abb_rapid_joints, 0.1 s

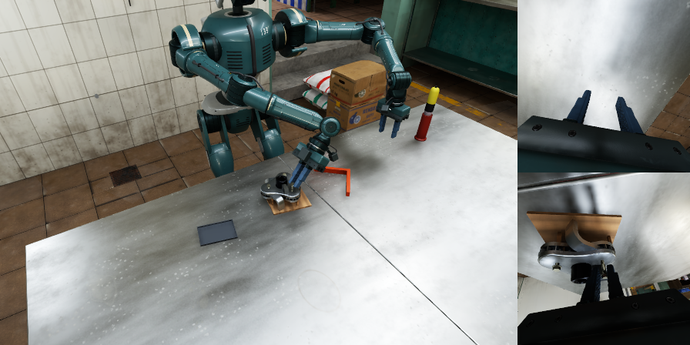R joints 81 -16 -111 36 -110 100 -46, 557 -47 87, 12 -64 -76, 98 18 1, 13. L joints 92 68 -109 90 -89 73 -57, 458 422 92, 0 1 -100, -98 -19 0, 46. Torso joints 373. Base. Camera 1295 -501 806, -72 32 -62, 43 90 -3
T_ROB_R: MoveAbsJ [80.8,-15.7,-111.0,35.9,-110.0,99.6,-46.0], vmax, fine, tool0;
T_ROB_R: g_MoveTo 13.5;
T_ROB_L: MoveAbsJ [92.1,67.8,-108.9,89.8,-89.4,73.3,-56.9], vmax, fine, tool0;
T_ROB_L: g_MoveTo 45.7;
Set_torso [373.1];
Set_base [0.0,0.0,0.0];

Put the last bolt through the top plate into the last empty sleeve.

T_ROB_R: MoveAbsJ [80.5,-16.1,-111.1,35.1,-110.1,99.3,-46.2], vmax, fine, tool0;
T_ROB_R: g_MoveTo 0.5;
T_ROB_L: MoveAbsJ [92.1,67.8,-108.9,89.9,-89.5,73.2,-56.8], vmax, fine, tool0;
